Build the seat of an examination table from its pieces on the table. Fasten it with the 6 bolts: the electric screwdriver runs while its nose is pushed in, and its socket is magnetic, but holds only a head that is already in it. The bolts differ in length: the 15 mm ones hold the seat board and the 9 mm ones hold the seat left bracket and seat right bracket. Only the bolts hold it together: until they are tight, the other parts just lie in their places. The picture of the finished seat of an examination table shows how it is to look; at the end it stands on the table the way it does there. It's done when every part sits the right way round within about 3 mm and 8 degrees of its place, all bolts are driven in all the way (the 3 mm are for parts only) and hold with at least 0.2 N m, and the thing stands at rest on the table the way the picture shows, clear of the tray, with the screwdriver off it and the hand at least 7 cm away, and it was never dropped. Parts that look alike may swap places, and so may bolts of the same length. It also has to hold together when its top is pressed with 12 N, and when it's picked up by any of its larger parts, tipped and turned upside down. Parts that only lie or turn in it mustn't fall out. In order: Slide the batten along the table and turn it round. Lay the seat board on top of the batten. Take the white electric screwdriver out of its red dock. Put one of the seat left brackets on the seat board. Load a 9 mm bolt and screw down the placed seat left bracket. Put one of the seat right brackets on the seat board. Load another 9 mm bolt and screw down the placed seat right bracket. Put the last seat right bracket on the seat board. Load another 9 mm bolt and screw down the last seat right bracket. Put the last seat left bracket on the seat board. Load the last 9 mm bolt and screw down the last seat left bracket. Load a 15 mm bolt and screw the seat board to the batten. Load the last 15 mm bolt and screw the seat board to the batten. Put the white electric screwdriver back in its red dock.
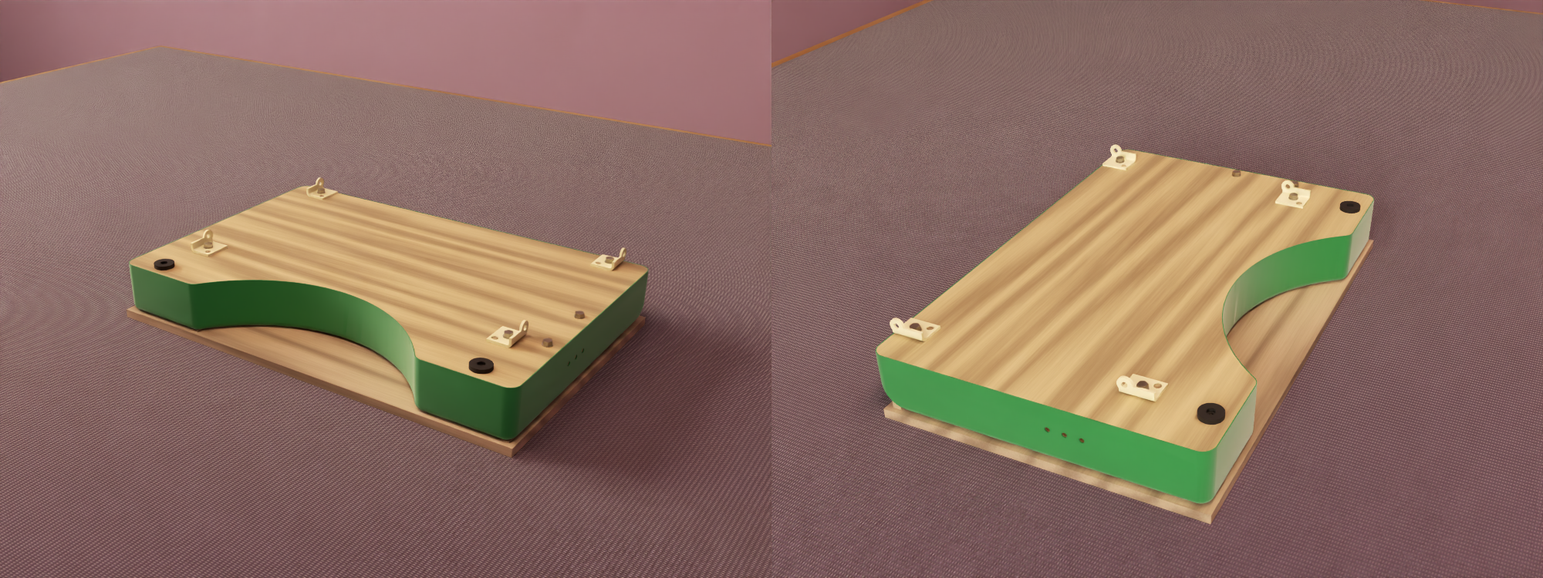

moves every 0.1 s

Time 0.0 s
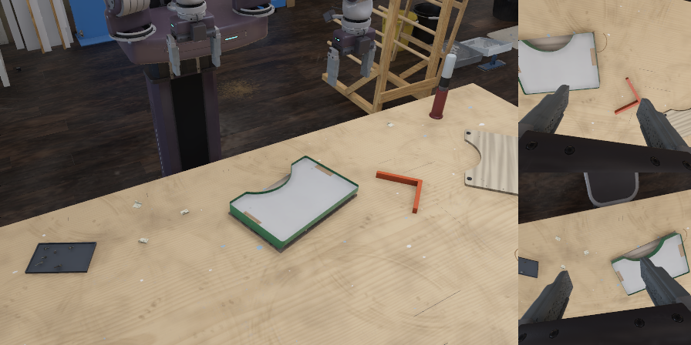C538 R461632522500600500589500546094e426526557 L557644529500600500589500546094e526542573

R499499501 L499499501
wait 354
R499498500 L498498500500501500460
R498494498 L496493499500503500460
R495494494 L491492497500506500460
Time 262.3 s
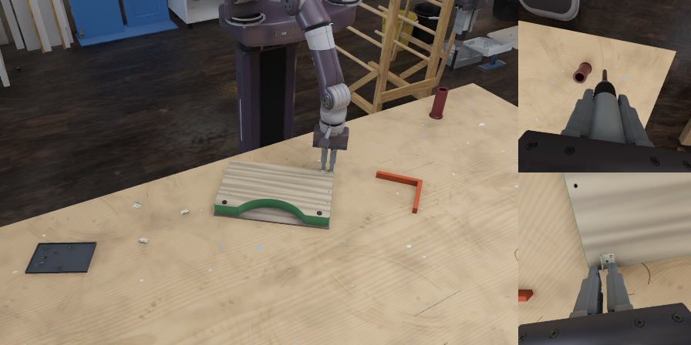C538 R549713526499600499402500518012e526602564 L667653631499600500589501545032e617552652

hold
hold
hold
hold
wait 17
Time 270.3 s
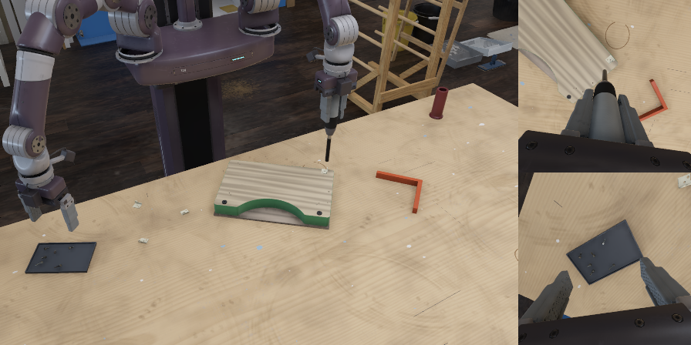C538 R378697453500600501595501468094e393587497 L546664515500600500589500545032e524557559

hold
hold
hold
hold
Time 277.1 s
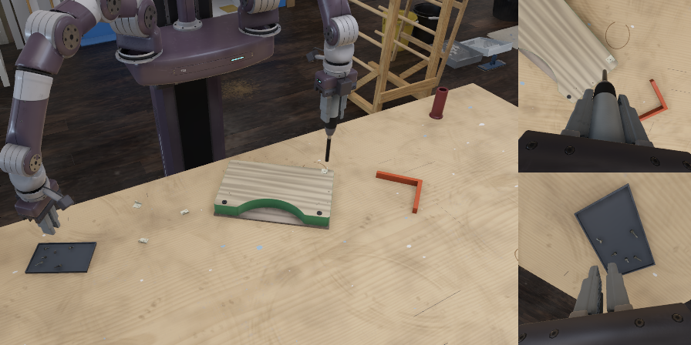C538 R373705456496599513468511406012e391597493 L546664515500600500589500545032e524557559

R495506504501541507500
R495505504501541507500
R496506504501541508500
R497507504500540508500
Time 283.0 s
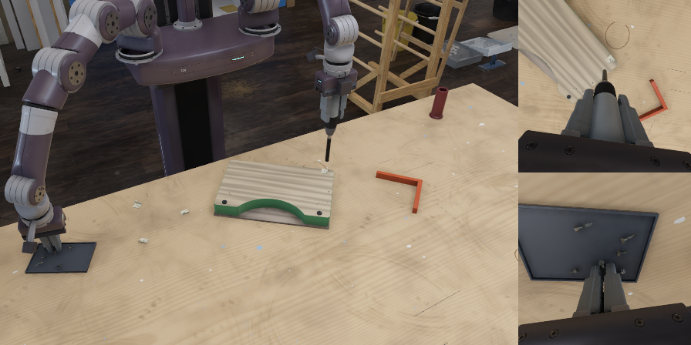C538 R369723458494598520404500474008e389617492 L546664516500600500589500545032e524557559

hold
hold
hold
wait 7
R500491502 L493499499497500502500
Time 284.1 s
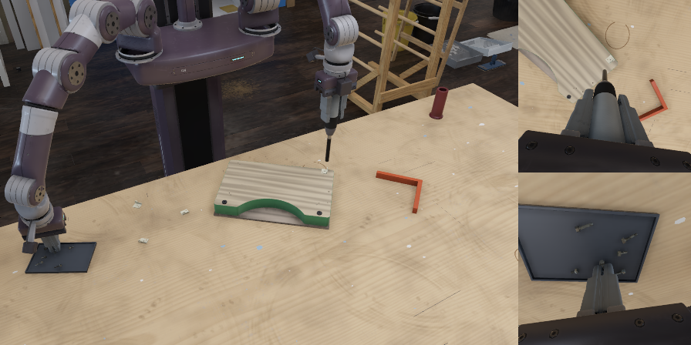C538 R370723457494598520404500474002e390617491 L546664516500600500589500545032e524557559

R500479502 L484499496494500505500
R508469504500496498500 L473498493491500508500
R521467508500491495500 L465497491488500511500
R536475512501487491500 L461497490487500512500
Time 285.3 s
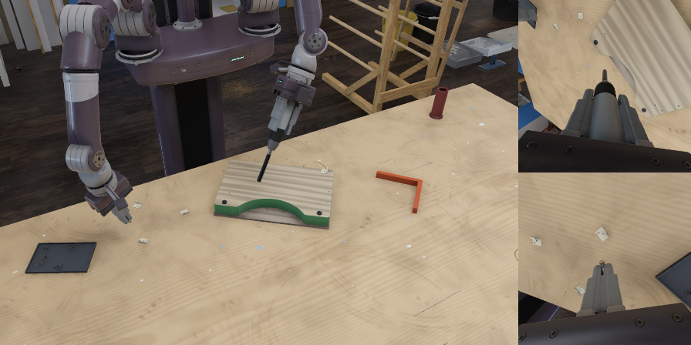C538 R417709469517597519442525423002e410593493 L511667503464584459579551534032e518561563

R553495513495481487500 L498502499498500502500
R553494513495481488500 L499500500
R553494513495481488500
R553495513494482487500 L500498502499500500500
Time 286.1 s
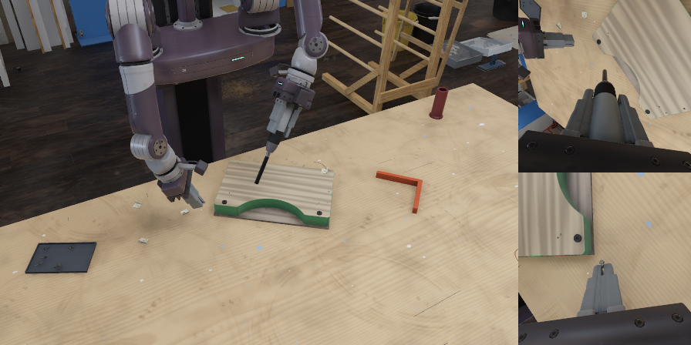C538 R463706479539590517500518402002e432591500 L510667503462582457578553533032e518562563

R553496512491482488500
R549497511491484488500
R543498511492486489500
R533499511493489492500
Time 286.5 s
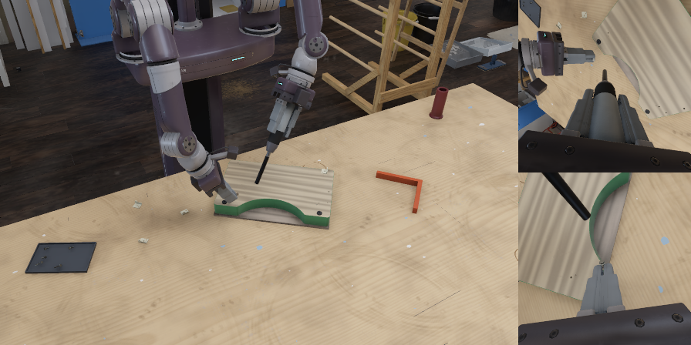C538 R484705483549586516526504404002e442594505 L510668503462582457578553533032e518562563

R522500510495492494500
R513500507497495496500
R507500504498498498500
R504500502499499499500
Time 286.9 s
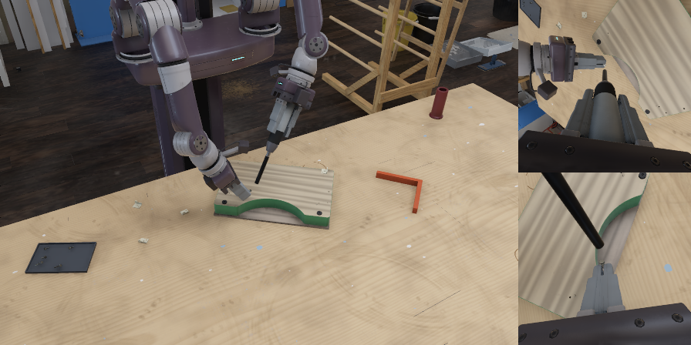C538 R491705486552584516534497406002e445596507 L510667503462582457578553533032e518562563

hold
hold
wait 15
R500498501
R503493501
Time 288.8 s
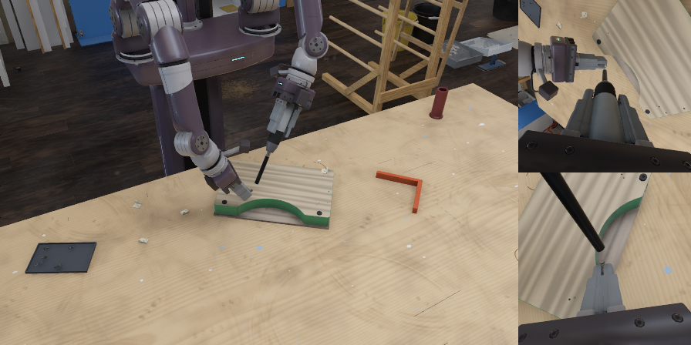C538 R491705486552584516534497406002e445596507 L510668503462582457578553533032e518562563

R506488501
R506488501500499499500
R504491501
R502493501
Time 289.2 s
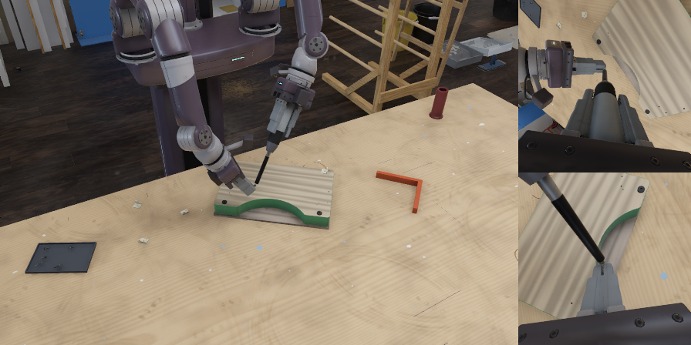C538 R493701486553583516535497406002e446593508 L510668503462582457578553533032e518562563

R501495501
R501496501
hold
R500497502500500500500 L500499501
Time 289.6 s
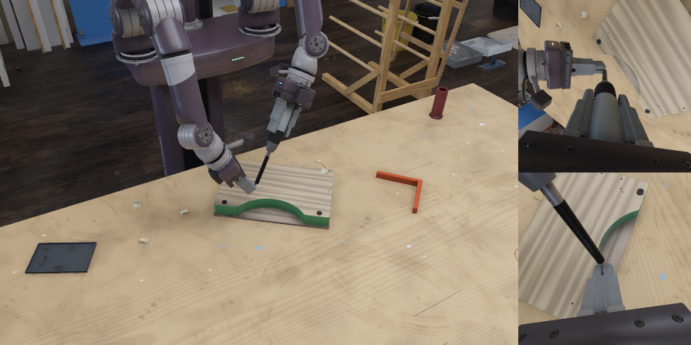C538 R494700486552584516535497406002e446592508 L511667503462582457578553533032e518562563

R500497503
R500497504
R500497504
R500497503497498499500
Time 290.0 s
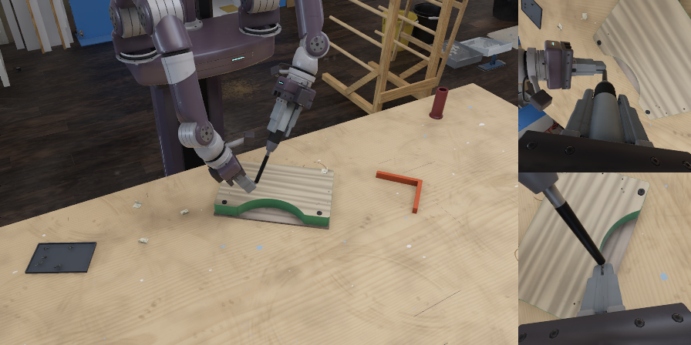C538 R494700487552584516535496406002e446591509 L511667503461582458578554533032e518562563

R500497502494495497500
R500497501492494496500
R501497500490493496500
R501497500491493496500
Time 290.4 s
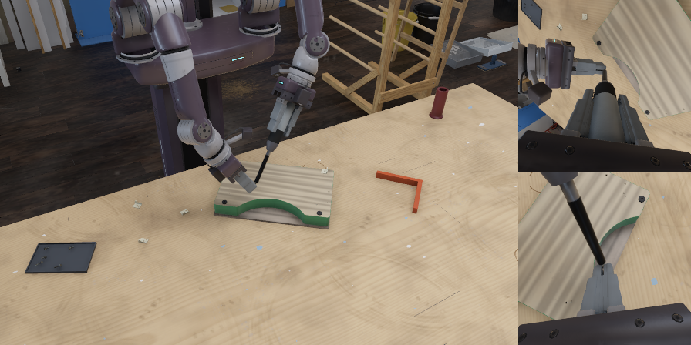C538 R494699487554583509542482411002e445591512 L511667503461582458578553533032e518562563

R501498499492494496500
hold
L499500499500498500500
R500497501499499499500 L499500499503491504500
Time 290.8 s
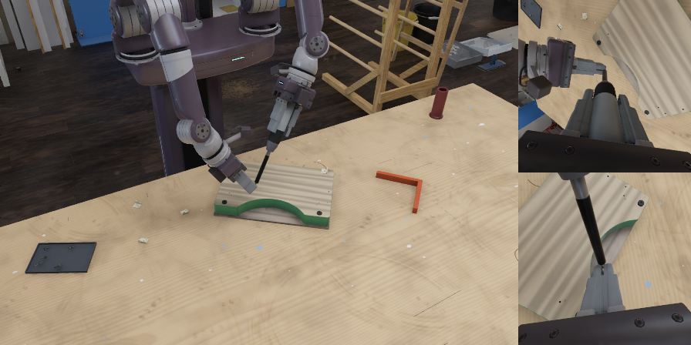C538 R494700486556583507545477414002e444592513 L511667503462582458576554536032e518562563

L500500500507482509500
L500499500509477511500
L499500500510476511500
R500498502 L499500500510477512500
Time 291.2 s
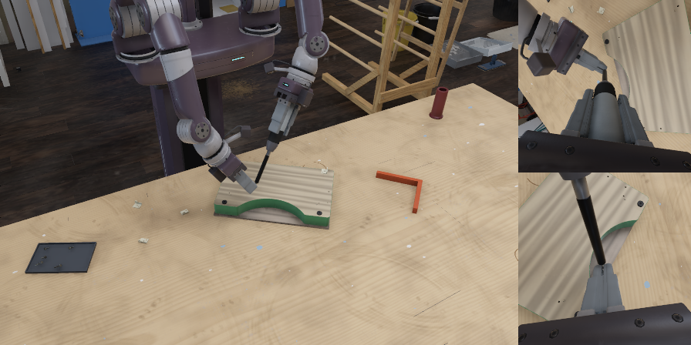C538 R494699486556583506545476414001e444592513 L511667503462582458551557565032e518561562

L500500500510477512500
L500500500510476512500
L499501500510476512500
L499500500510477512500
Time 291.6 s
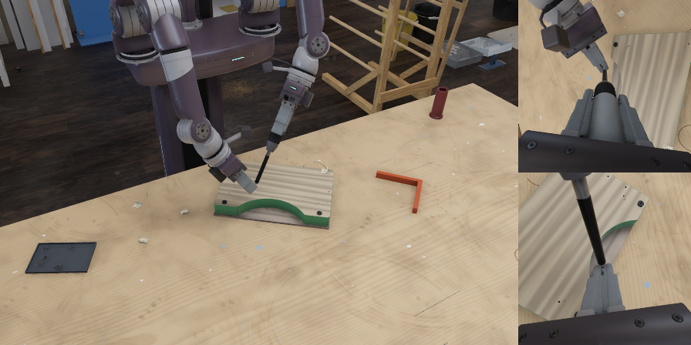C538 R494699486556583506545476414002e444592513 L511667503462582458515550585032e519560560

L500500500510477511500
L500500501510476511500
L500500501509477511500
L500499500506485507500
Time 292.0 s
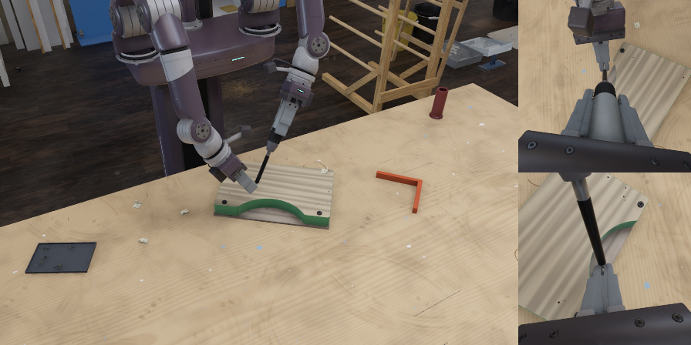C538 R495699486556582506545476414002e444592513 L511668503462582458479537590032e520559560

hold
L500499500500498500500
hold
hold
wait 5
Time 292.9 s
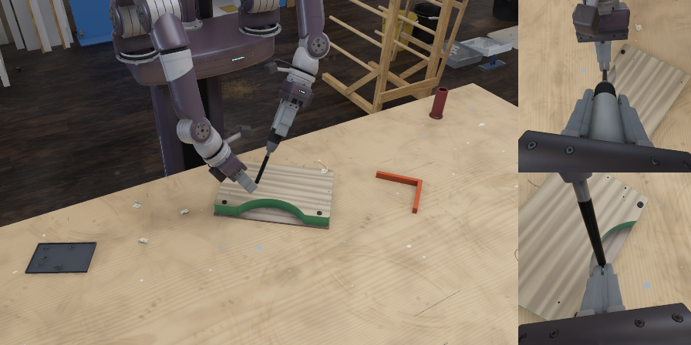C538 R495699486556582507545476414002e444592513 L511668503462582458476535590032e520559559

hold
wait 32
R500499501500500500514
R500499501500500500510
R499499501 L499499501
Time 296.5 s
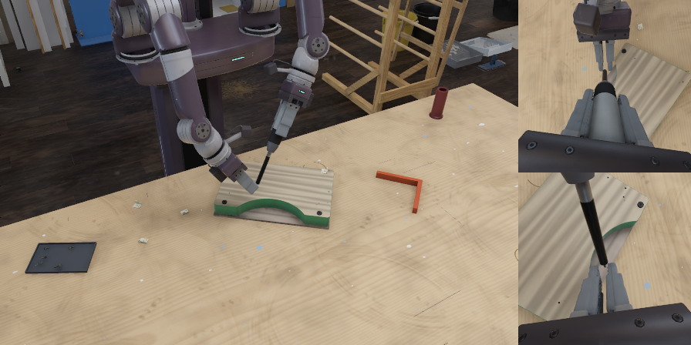C538 R495699486556582507545476414012e444592513 L511668503463582457476536590032e520559559

R499499501
L502493504
L508485508
L515484511500506496500
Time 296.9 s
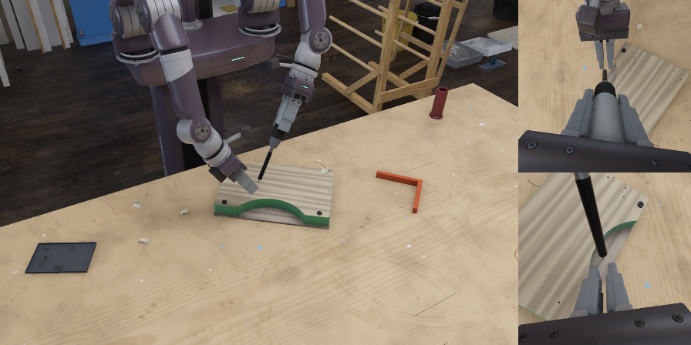C538 R495699486556582507545476414012e444592513 L513664505463583457477536590032e520557561

L519492512500515488500
R495498498500500502500 L523499512501521483500
R485496494499499505500 L524502512501523482500
R475495489498499509500 L525503512502525482500
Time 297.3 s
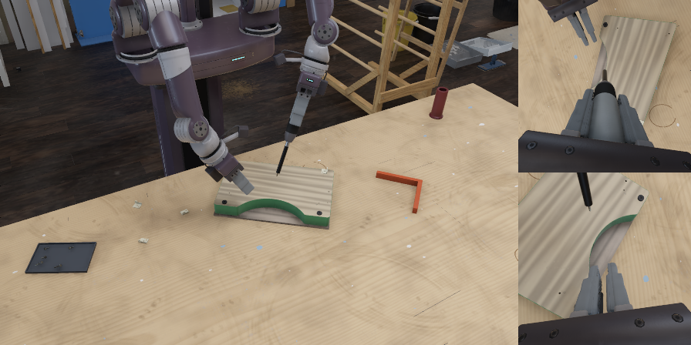C538 R490698484552585506547478415012e443590512 L523664510472591469515536592032e522554563

R466496485497499513500 L526503513503526482500
R460499481497498516500 L526503514504527484500
R456502480497498518500 L525503513504528485500
R454505479497498518500e495494486 L526504513505528485500
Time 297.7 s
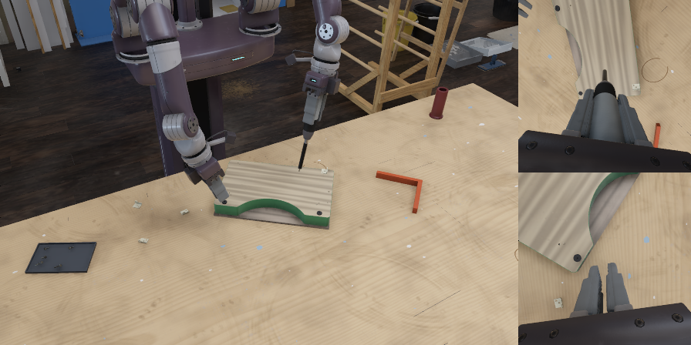C538 R473699476531595504553486417012e441584507 L535666515485597484558522579032e524554562

R452506479497498518500 L527503513507529486500
R454505480497498518500 L526502513508528488500
R458504483497498517500 L523503512508526489500
R466502487498498513500 L517504509506520492500
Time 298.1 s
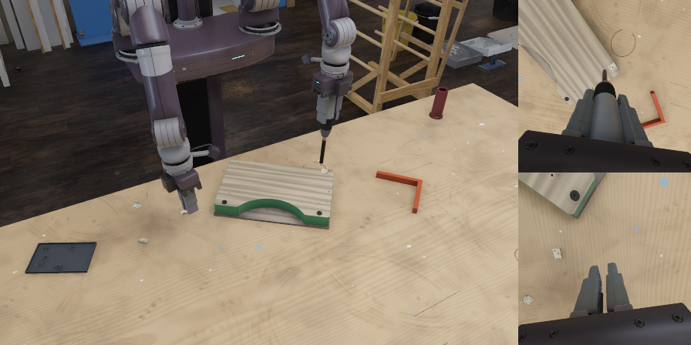C538 R455701468508600501558496419012e438584502 L545668520498600498586503551032e526555560

R476502493499499509500 L509508506503510496500
R484501497499499506500 L503509504
R491499499499500504500 L501507502500501499500
R495499500499500503500 L500503501
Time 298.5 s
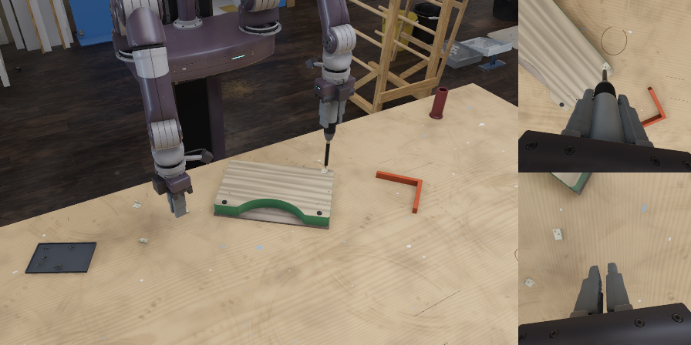C538 R449701466501600500559500419012e437584500 L547672521500600499589500546032e527558558

R498499500
L499499501
hold
hold
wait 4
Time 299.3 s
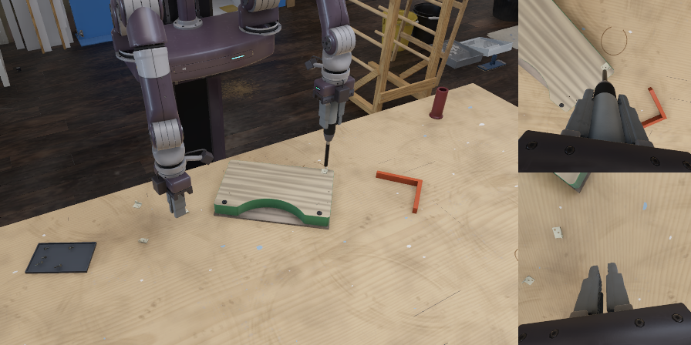C538 R449701466500600500559500419012e437584500 L547672521500600499589500546032e527558557

hold
hold
hold
hold
hold
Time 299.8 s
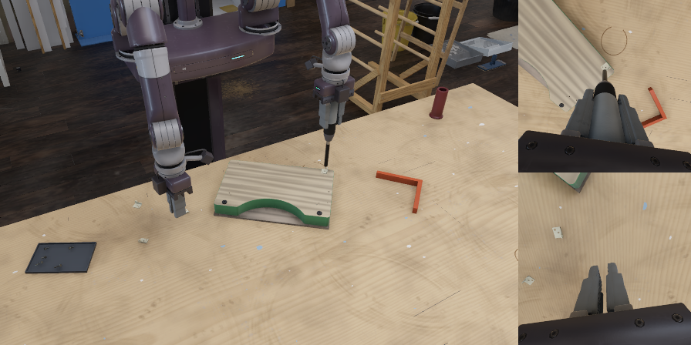C538 R449701466500600500559500419012e437584500 L547672521500600499589500546032e527558557

hold
hold
hold
hold
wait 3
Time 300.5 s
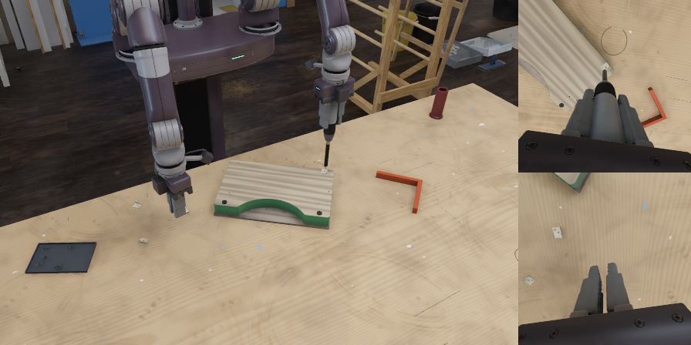C538 R449701466500600500559500419012e437584500 L547672521500600499589500546032e527558557

hold
hold
hold
hold
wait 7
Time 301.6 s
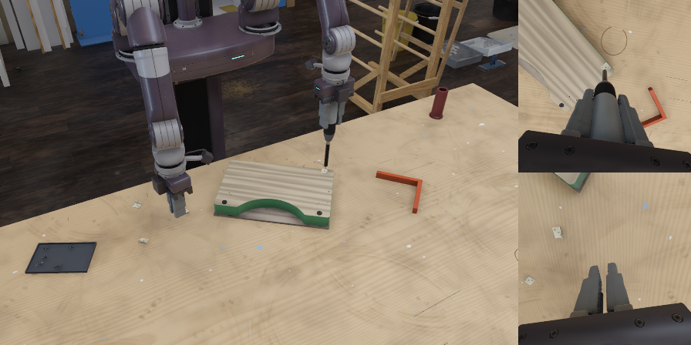C538 R449701466500600500559500419012e437584500 L547672521500600499589500546032e527558557

hold
hold
hold
hold
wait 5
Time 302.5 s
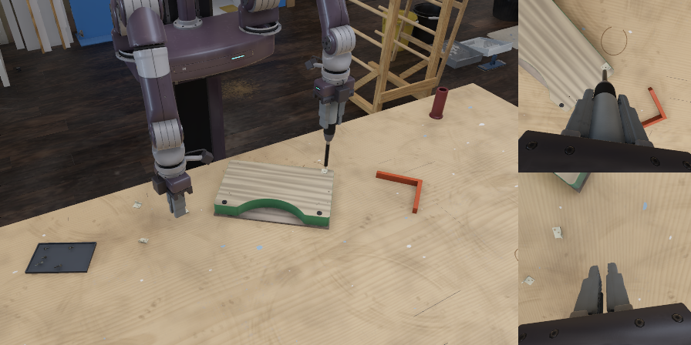C538 R449701466500600500559500419012e437584500 L547672521500600499589500546032e527558557

hold
hold
hold
hold
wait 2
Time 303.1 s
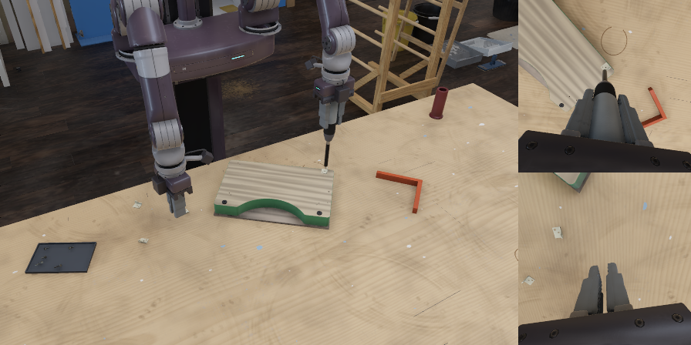C538 R449701466500600500559500419012e437584500 L547672521500600499589500546032e527558557

hold
hold
hold
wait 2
L500499501
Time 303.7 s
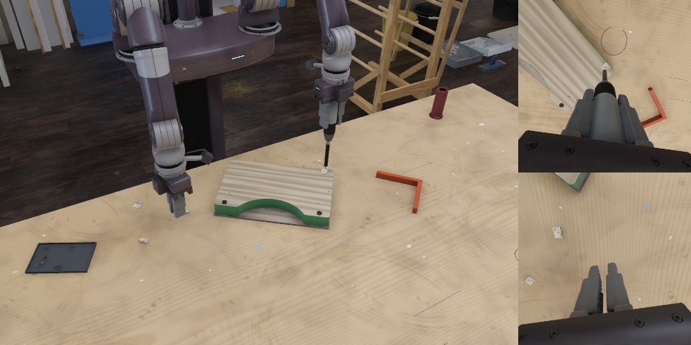C538 R449701466500600500559500419012e437584500 L547672521500600499589500546032e527558557

L499503503
L499506504
L499506504
L499503503
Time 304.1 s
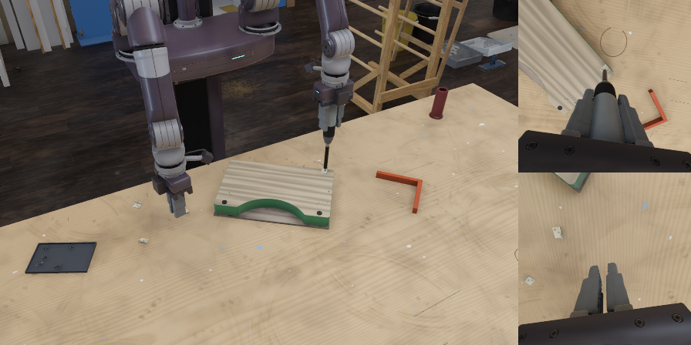C538 R449701466500600500559500419012e437584500 L547675522500600499589500546032e527560557

hold
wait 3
L500499501
hold
hold
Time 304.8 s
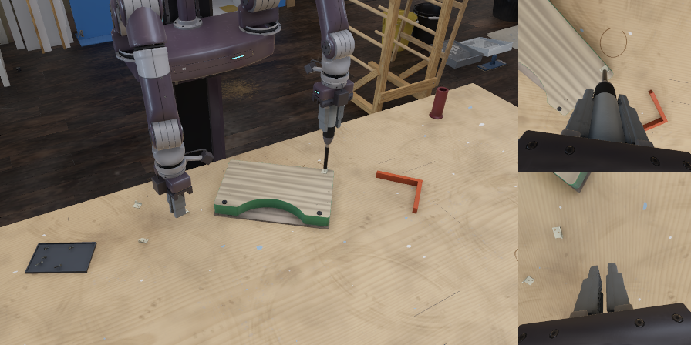C538 R449701466500600500559500419012e437584500 L547676522500600499589500546032e528560556

L499499501
L499500501
L500501501
L500501500
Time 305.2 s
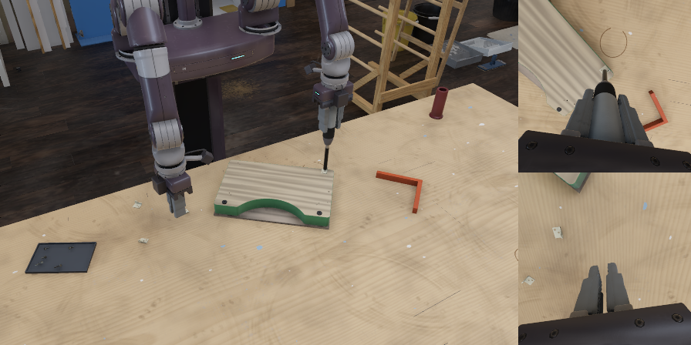C538 R449701466500600500559500419012e437584500 L547676522500600499589500546032e528560556

hold
L499500501
L499500501
L500501501
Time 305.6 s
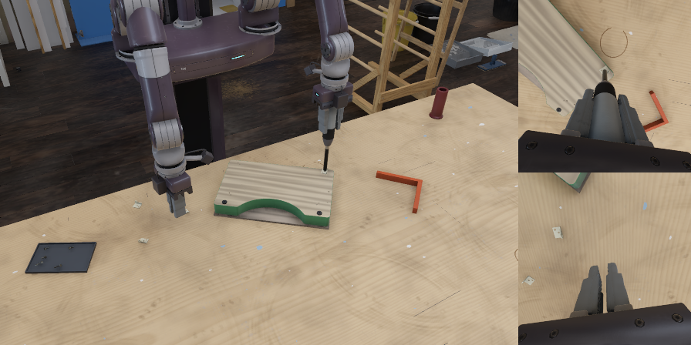C538 R449701466500600500559500419012e437584500 L547677522500600499589500546032e528561556

L500501501
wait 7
L500500501
L500499501
hold
hold
L499499502
